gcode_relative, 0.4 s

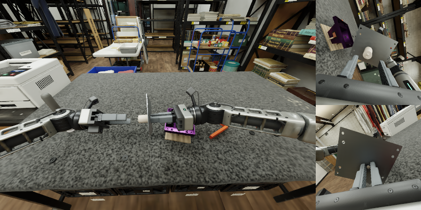R 387 3 181, -1 100 -7, 94 -2 -33, 12. L 384 103 180, 0 -100 -1, -51 -1 86, 52. Base. Camera 125 -3 456, 77 -2 -64, -3 -100 0

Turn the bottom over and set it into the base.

T1 G91 G1 X17.9 Y-26.6 Z-2.2 A-17.9 B-7.2 C2.5 S0.0
T2 G91 G1 X-7.2 Y27.4 Z-25.8 A14.9 B-13.7 C-4.7 S36.3
